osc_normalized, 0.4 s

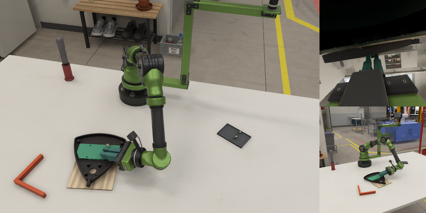R 405 7 52, -10 -96 -25, 99 -10 0, 11. Camera 1006 356 878, -72 -18 -67, -24 97 0

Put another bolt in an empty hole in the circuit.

[-0.004, 0.016, -0.030, 0.000, 0.000, 0.000, 0.89]
